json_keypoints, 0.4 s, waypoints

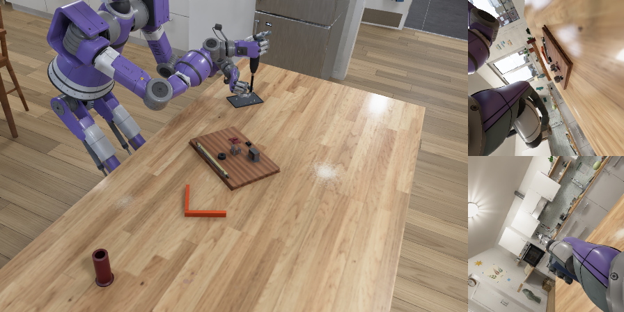R 580 262 1108, 34 94 8, 94 -35 2, 0, tips 67 94 80, 22 42 81, 5 40 79, -11 37 76. L 571 205 887, 98 -2 -19, 2 100 -2, 0, tips 17 -39 106, 19 -51 108, 7 -45 63, -10 -44 55. Base. Camera 1054 -1205 1717, -28 74 -62, 91 41 8
{"right": {"points": [538.5, 149.8, 1098.2, 570.3, 265.6, 1108.0, 589.0, 258.7, 1108.4], "thumb": [67.0, 94.3, 79.9], "index": [21.8, 42.3, 80.9], "middle": [4.5, 39.8, 78.6], "ring": [-11.0, 37.2, 76.2]}, "left": {"points": [453.4, 208.2, 909.9, 571.3, 215.3, 886.3, 570.9, 195.3, 886.8], "thumb": [17.0, -38.6, 105.9], "index": [19.2, -51.3, 107.8], "middle": [6.7, -44.7, 63.0], "ring": [-9.9, -43.7, 55.3]}, "base": [0.0, 0.0, 0.000]}

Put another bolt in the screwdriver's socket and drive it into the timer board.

{"right": {"points": [538.3, 149.8, 1099.5, 570.1, 265.6, 1108.6, 588.8, 258.7, 1109.1], "thumb": [64.2, 95.3, 80.1], "index": [22.3, 42.5, 75.0], "middle": [4.7, 41.4, 73.5], "ring": [-11.0, 37.5, 72.2]}, "left": {"points": [451.4, 208.5, 911.4, 569.3, 215.6, 887.8, 568.9, 195.6, 888.3], "thumb": [17.6, -41.7, 104.9], "index": [20.2, -46.5, 104.7], "middle": [6.7, -44.5, 63.1], "ring": [-9.9, -43.1, 55.4]}, "base": [-0.1, -0.1, 0.000]}
